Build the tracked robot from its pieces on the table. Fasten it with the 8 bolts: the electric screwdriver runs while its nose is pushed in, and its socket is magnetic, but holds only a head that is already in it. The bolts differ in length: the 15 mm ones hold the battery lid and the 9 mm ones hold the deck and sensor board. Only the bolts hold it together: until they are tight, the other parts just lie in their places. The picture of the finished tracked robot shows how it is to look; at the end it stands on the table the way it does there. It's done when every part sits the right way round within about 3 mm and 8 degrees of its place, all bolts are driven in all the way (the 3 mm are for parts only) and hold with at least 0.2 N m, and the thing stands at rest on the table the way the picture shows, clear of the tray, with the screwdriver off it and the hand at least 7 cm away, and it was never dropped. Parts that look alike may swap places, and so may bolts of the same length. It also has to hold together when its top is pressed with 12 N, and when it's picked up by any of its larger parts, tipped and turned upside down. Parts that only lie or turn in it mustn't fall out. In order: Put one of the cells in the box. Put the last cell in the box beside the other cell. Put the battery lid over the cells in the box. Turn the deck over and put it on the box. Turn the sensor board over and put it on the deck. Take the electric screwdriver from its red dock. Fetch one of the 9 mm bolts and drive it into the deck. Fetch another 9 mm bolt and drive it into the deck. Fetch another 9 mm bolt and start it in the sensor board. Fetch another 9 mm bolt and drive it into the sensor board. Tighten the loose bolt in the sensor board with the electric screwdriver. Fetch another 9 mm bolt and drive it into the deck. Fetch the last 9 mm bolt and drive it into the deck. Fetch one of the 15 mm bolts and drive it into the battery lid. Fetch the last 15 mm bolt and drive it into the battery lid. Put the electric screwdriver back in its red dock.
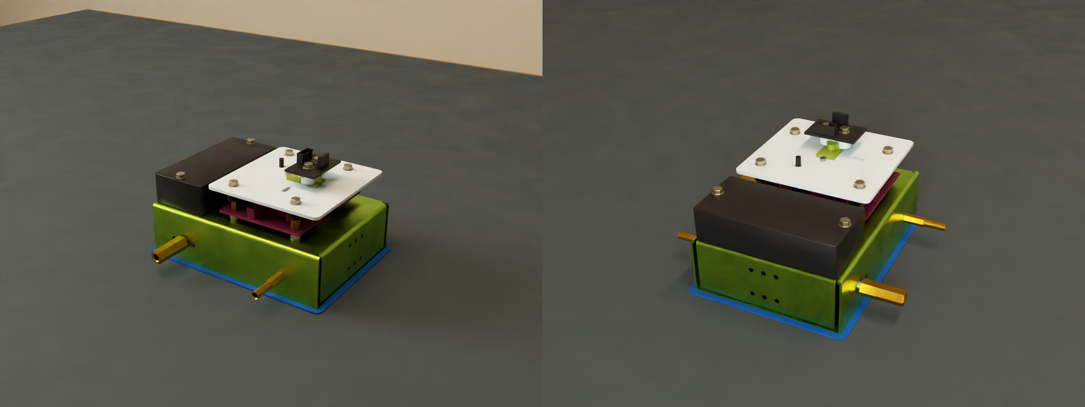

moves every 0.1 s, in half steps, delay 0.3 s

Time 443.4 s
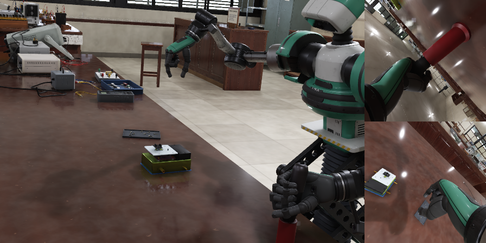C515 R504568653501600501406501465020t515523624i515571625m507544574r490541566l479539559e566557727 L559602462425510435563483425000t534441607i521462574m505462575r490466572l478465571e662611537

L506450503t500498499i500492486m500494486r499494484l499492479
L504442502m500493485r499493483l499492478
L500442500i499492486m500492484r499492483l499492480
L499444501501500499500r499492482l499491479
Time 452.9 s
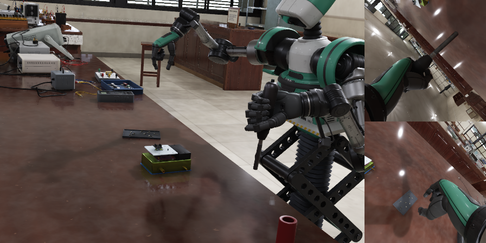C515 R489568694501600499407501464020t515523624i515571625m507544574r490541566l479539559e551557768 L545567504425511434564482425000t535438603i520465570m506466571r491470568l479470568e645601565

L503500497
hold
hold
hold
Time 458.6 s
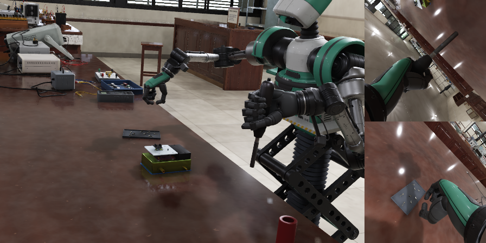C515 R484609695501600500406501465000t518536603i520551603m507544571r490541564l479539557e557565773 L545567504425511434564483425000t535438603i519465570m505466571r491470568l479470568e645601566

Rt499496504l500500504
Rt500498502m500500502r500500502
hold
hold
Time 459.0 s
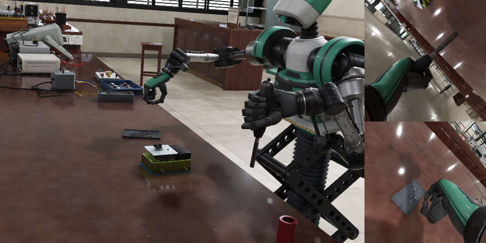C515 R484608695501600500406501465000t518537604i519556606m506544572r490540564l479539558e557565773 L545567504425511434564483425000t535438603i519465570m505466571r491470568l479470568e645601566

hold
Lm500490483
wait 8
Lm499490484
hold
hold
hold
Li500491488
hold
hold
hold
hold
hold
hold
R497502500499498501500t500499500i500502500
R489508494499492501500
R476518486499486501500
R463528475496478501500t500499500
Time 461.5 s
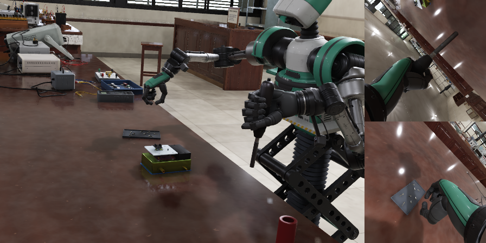C515 R484608695501600500406501465002t518535606i518559608m506544574r490540566l479539560e557565773 L545567504425511434564483425000t535438603i520465570m506466571r491470568l479470568e645601566

R452536466496470501500 Lm498490484
R445540464496466501500e469528455
R443540462494466503500
R445540461493466504500
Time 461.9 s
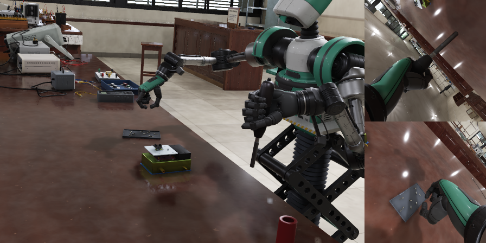C515 R478613691500600498412499453004t517534606i518561608m506544574r490540566l479539560e555568770 L545567505425511434564483425000t535438603i520465570m506466571r491470568l479470568e645601566

R451542461494468503500
R460544469496476501500
R470542479496484501500
R483538491497492503500 Lm499490483
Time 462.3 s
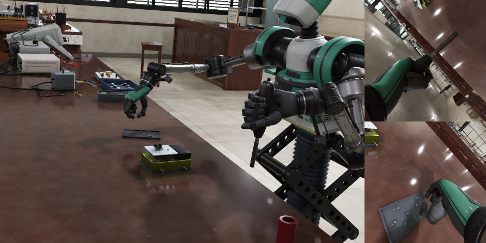C515 R466622683501600494426497433004t517533606i518561608m506544574r490540566l479539560e548574759 L545567505425511434564483425000t535438603i520465570m505466571r491470568l479470568e645601566

R496530498
R501516501
R501506501500500500500
hold
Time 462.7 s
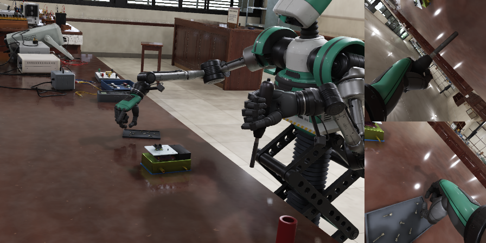C515 R461631679501600492434495425004t517533606i518561608m506544574r490540566l479539560e544579749 L545568504425511434564483425000t535438603i520465570m505466571r491470568l479470568e645601566

Lm500490484
hold
hold
hold
hold
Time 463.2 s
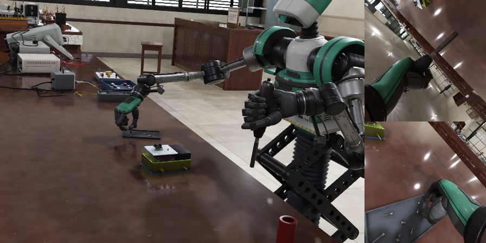C515 R461632679501600492434495425004t517533606i518561608m506544574r490540566l479539560e544579749 L545567504425511434564483425000t535438603i519465570m505466571r491470568l479470568e645601566

hold
hold
hold
hold
Lm499490484
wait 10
Lm498490483
hold
Li499491487
hold
hold
hold
hold
Lm499490484
hold
hold
R504502499500498500500
R507504499
R507506499500498500500
R507506499500498500500 Lm500490483
R507508499500498500500
R507508499500498500500
R506510500 Li500491487
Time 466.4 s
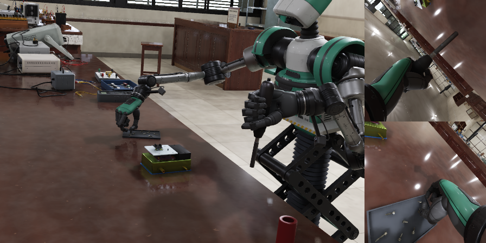C515 R462633679501600492435495424004t517533606i518561608m506544574r490540566l479539560e545580749 L545567504425511434564483425000t535438603i519465570m505466571r491470568l479470568e645601566

R503510500500498500500
R501510501
R501510501
R501510501
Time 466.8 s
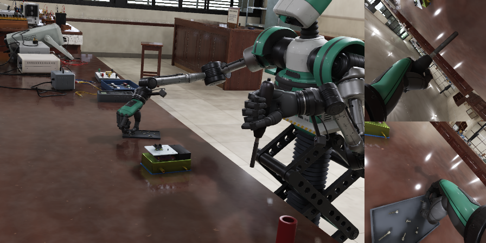C515 R463635678501600493436495424004t517533606i518561608m506544574r490540566l479539560e545581749 L545567504425511434564483425000t535438603i520465570m506466571r491470568l479470568e645601566

R501510501
R500498500 Lm499490484
R501498501
hold
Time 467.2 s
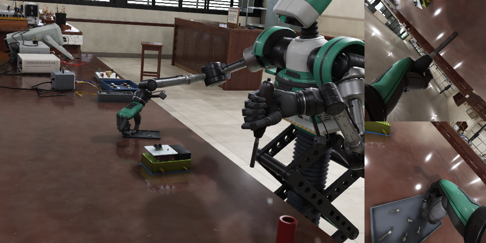C515 R463637678501600492436495423004t517533606i518560607m506544574r490540566l479539560e545581749 L545567504425511434564483425000t535438603i520465570m506466571r491470568l479470568e645601566

hold
hold
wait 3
R503500503500510500500
R505500506500522500500
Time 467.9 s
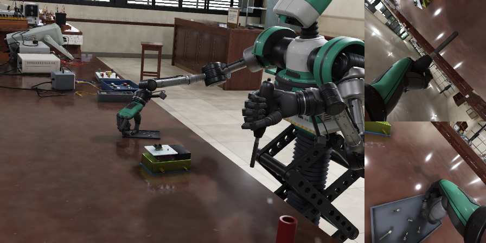C515 R463637679501600493436495423004t517533606i518561607m506544574r490540566l479539560e545581749 L545567504425511434564483425000t535438603i520465570m506466571r491470568l479470568e645601566

R507500507500530500500
R505500506500530500500
R506500503500528500500
R506502503500528500500
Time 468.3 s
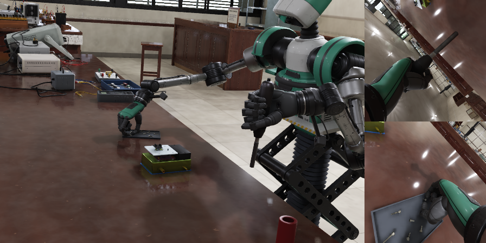C515 R464637679500600493426495433004t517533606i518561607m506544574r490540566l479539560e547581752 L545567504425511434564483425000t535438603i520465570m506466571r491470568l479470568e645601566

R504502502500526500500
R504502502501524499500 Lm498490484
R504500502503522497500t500499501
R504500502501520499500
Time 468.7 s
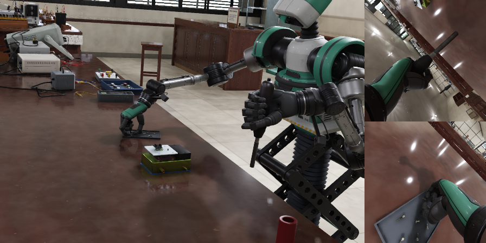C515 R465638680499600493415495447003t517534606i518561607m506544574r490540566l479539560e548582753 L545567504425511434564483425000t535438603i520465570m506466571r491470568l479470568e645601566

R503500500500516500500
R503502500500514500500t500499501
hold
R501500499 Lm499490484
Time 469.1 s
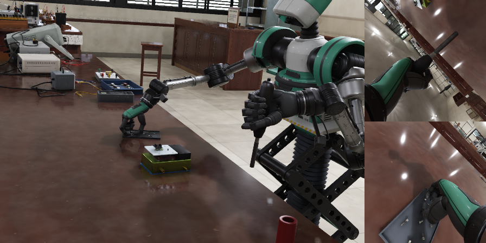C515 R465638680499600494408496462003t517534606i518561607m506544574r490540566l479539560e549583753 L545568504425511434564483425000t535438603i520465570m505466571r491470568l479470568e645601566

R500500500500500500500t501498502
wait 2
Rt501498501
Re518538484
R500496500t500499500
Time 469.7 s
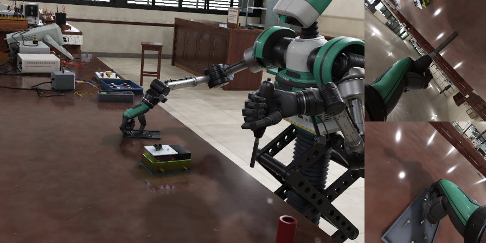C515 R465637680499600494406497466003t518534606i518561607m506544574r490540566l479539560e549584752 L545567505425511434564483425000t535438603i520465570m505466571r491470568l479470568e645601566

R499486501 Lm500490484
R494474503
R494470505t500503499i500497499m500500499r500500498l500500498
R494474508m500500497r500500497
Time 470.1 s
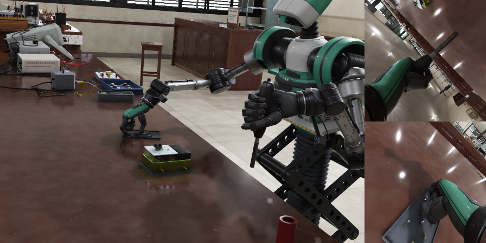C515 R465636680499600494406497466004t518533606i518561607m506544574r490540566l479539560e551588750 L545568504425511434564483425000t535438603i520465570m505466571r491470568l479470568e645601566

Rt500503499r500500497l500500497
Rt500502499m500500497r500500497 Li499490488
Rt500502499i500499500m500500497r500500497l500500498
R501498501m500500497r500500497l500500498
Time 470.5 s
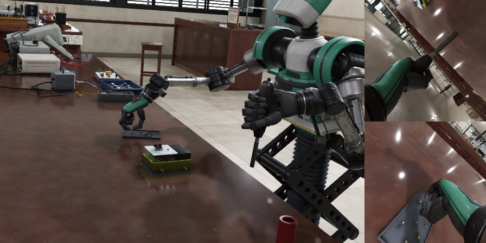C515 R464632681499600494406497466000t518536606i518558607m506544572r490540564l479540558e550587751 L545567504425511434564483425000t535438603i520465570m506466571r491470568l479470568e645601566

Rt500498501i500501501m500500502r500500502l500500502
Rm500500502
Rm500500502r500499503
Rm500500502r500500502l500500502 Lm499490483
Rr500500502
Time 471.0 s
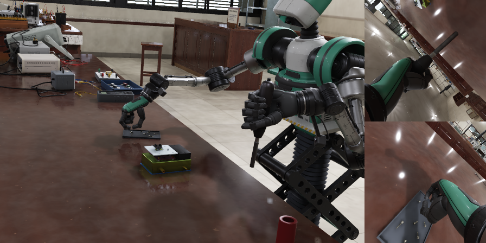C515 R464632681499600494406497466000t518536605i519558607m506543570r490540562l479539557e550587751 L545567504425511434564483425000t535438603i519465570m506466571r491470568l479470568e645601566

Rm500500502 Li500491487
Rm500500502
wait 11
Lm498490484
hold
hold
hold
hold
Lm499490484r498490480
hold
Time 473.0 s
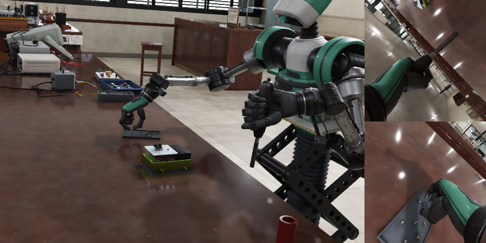C515 R464632681499600494406497466001t518535606i519559608m506543574r490540566l479539559e550587751 L545567504425511434564483425000t535438603i520465570m506466571r491470568l479470568e645601566

hold
hold
hold
hold
Lm500490484
hold
Lr499490481
hold
hold
Ll499490477
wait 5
Ll498490477
hold
R500500500 Lm499490484
R501502499
R503504494500498500500
R503506492500496500500
R503506492500496500500
R503508494500496500500
R503508494500496500500
R504510496
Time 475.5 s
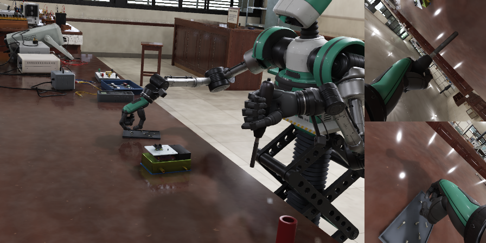C515 R465633680499600494407497464001t518535606i519559608m506543574r490540566l479539559e550587751 L545567504425511434564483425000t535438603i520465570m506466571r491470568l479470568e645601566

R503510497500498500500 Lr499490481
R501510499
R501508499
R500508500
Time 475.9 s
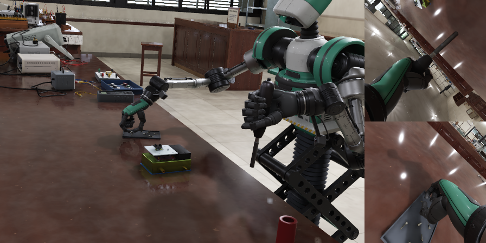C515 R465634679499600494408497462001t518535606i519559608m506543574r490540566l479539559e550588750 L545567504425511434564483425000t535438603i520465570m506466571r491470568l479470568e645601566

R499508501 Li500491488
R499510501
R501510501
R500500500
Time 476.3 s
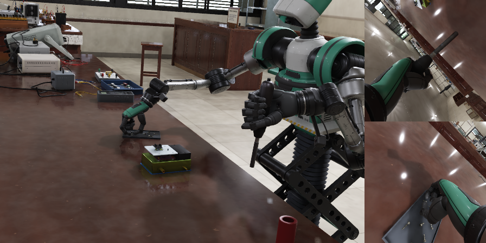C515 R465637678499600494408497461001t518535606i519559608m506543574r490540566l479539559e550588749 L545567504425511434564483425000t535438603i520465570m506466571r491470568l479470568e645601566

R501498501t500500501
hold
hold
Lm498490483
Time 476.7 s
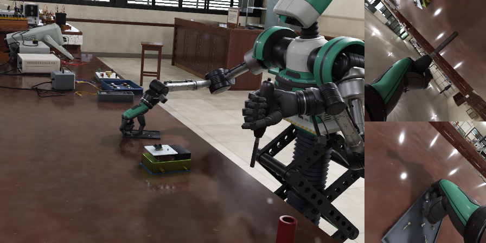C515 R465638678499600494408497461001t518535606i519559607m506543574r490540566l479539559e550589749 L545567504425511434564483425000t535438603i520465570m506466571r491470568l479470568e645601566

Rt499499501
R500500500
Rt500500501i500499500
Rt500501499
R500502500t500503499i500497499m500500497r500501498l500500498
Rr500500497 Lm499490484
Rt500502499m500500497l501500497
Rm500500497r500500497
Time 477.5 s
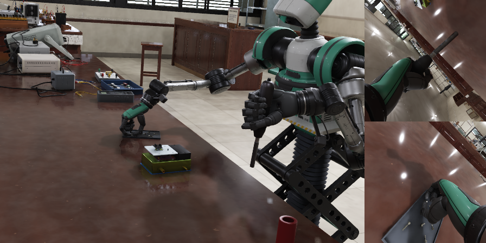C515 R465638678499600494408497462000t517536606i519558607m506543573r490540565l479539559e550589749 L545567504425511434564483425000t535438603i520465570m505466571r491470568l479470568e645601566

Rt500501500i500499500m500500497r500500497l500500498
R501502501m500500497l500500498 Li500491487l499490477
Rt500499501i500500501m500500505r500500505l500500504
Rt500503501i500497501
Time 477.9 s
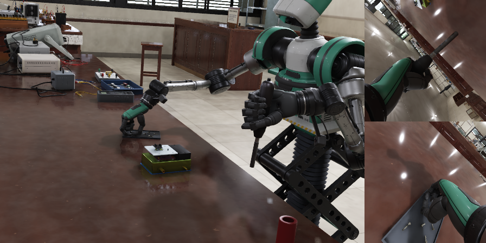C515 R465638678499600494408497461000t517538605i519556607m506543570r490540562l479539556e550589749 L545567504425511434564483425000t535438603i520465570m505466571r491470568l479470568e645601566

Lm500490483
Rt500503501i500496501l500500501
Rt500499500i500500501
Rt500501499i500498499m500500499r500500498l500500499 Ll498490477
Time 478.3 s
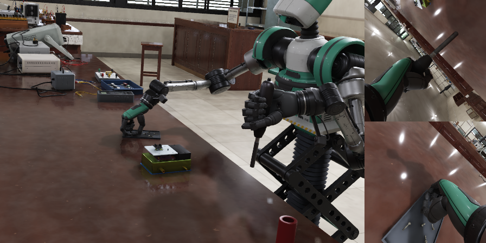C515 R465638678499600494408497461000t517540606i519554607m507543573r490540566l479539560e550589749 L545567504425511434564483425000t535438603i520465570m505466571r491470568l479470568e645601566

Rt501502498i501498498m500500497r500500497l500500497
Ri501497499
Rm500500497r500500497l500500497
Rm500500497r500500497l500500498
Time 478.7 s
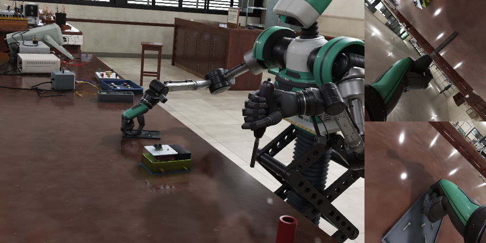C515 R465638678499600494408497461000t517540606i519553608m507543573r490540565l479539559e550589749 L545568504425511434564483425000t535438603i520465570m506466571r491470568l479470568e645601566

Rt500503499m500500497l500500498 Lm499490484
Ri500498499m500500497r500501498l500501498e516530482
R501500499m500501498r500501498
R501496499
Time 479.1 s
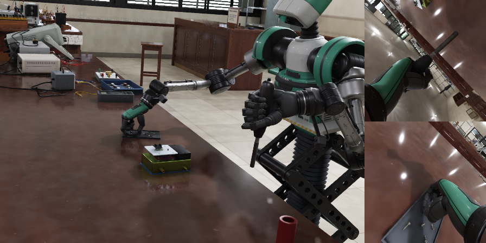C515 R465638678499600494408497462000t518540606i520553607m507543569r490540561l479539556e550589749 L545567504425511434564483425000t535438603i520465570m506466571r491470568l479470568e645601566

R500490500t500502499r500501499
R499484501
R500482503
R501480501
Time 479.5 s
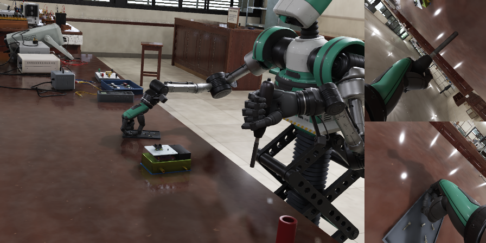C515 R465637678499600494408497461000t518540606i519553608m507544567r490541559l479540554e552592747 L545568504425511434564483425000t535438603i520465570m506466571r491470568l479470568e645601566

R500484500
R500490500m500500501r500500501
hold
hold
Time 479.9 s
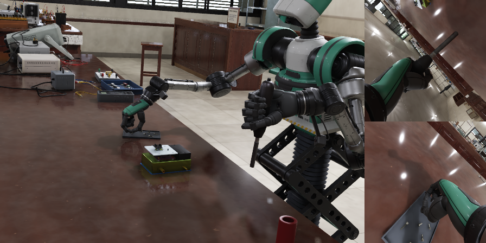C515 R465634678499600494408497461000t518540606i519553608m507544567r490542559l479540554e552591747 L545567504425511434564483425000t535438603i520465570m506466571r491470568l479470568e645601566

hold
hold
hold
hold
Lm498490484
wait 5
Lm499490484
Ll499490477
R500496500i500498499
R500484500l500500501
R500468500t500501499m500500501
R501462501i500499499r500500501
